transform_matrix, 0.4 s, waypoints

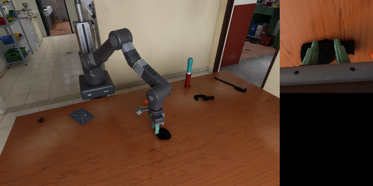R 701 235 35, -1 -1 -100, -100 4 1, 32. Base. Camera 1302 -40 703, -80 26 -55, 34 94 -4
matrix: -0.044 -0.999 -0.008 0.701 -0.999 0.044 -0.005 0.235 0.006 0.008 -1.000 0.035; gripper: 0.032
base: 0.000 0.000 0.000

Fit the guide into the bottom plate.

matrix: -0.044 -0.999 -0.003 0.701 -0.999 0.044 -0.002 0.235 0.002 0.003 -1.000 0.031; gripper: 0.029
